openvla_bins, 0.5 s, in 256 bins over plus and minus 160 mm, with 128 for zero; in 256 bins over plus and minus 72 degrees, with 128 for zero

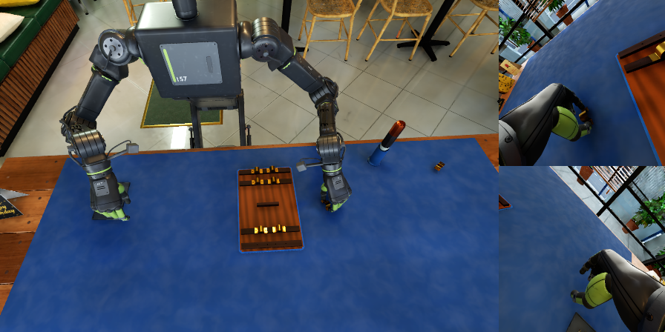R -370 129 747, 3 53 85, 22 82 -52, 23, tips 16 20 124, 15 74 126, 7 43 74, -10 40 66, -21 39 59. L 272 129 865, 2 53 85, -38 -78 50, 16, tips 15 -25 124, 15 -69 125, 6 -43 74, -10 -40 66, -21 -39 60. Base. Camera 824, -2 -53 -85

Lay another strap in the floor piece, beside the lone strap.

128 128 128 128 128 128 61 128 128 128 128 128 128 128 128 128 128 128 128 128 128 128 128 128 128 128 128 128 15 128 126 127 128 132 127 128 128 128 128 128 127 128 128 127 128 128 128
